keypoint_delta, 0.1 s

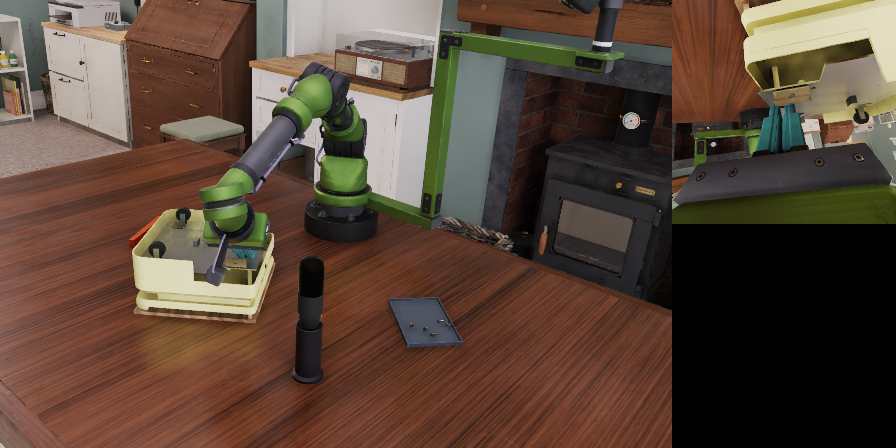R -131 490 1002, 5 69 72, -100 0 7, 6. Camera 1362, 2 40 92, 100 -5 0

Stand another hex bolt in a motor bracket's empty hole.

R500504499495499501507499500
